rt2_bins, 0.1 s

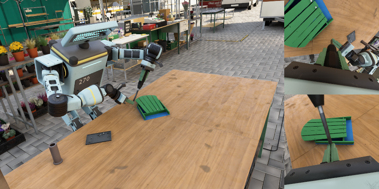R 454 35 865, 32 69 -65, 91 -42 0, 2. L 495 123 1005, -21 -47 -86, 6 -88 47, 33. Base. Camera 1285 -902 1484, -56 72 -41, 81 58 -9

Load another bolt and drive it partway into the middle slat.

0 128 128 128 128 128 128 255 128 128 128 128 128 128 255 128 128 128
